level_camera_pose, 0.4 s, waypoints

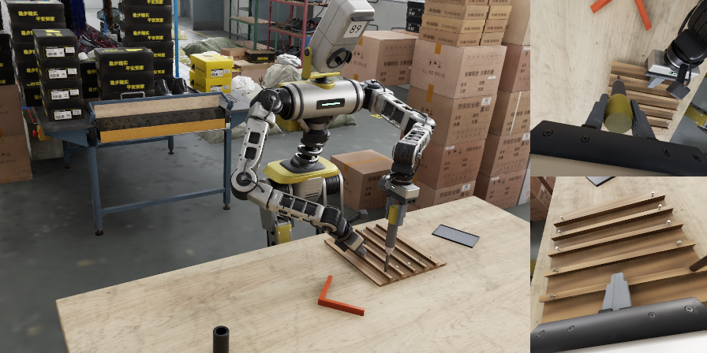R 360 860 1419, 61 72 34, 49 -1 -87, 0. L 416 683 1318, 0 100 0, -45 0 89, 36. Base. Camera 897, 2 39 92, 100 -5 0
R590715605561572534549499413000 L604671579500600500455500589036 B500500500

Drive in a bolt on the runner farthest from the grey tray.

R590716605561572534549500413000 L604672579500600500455499589000
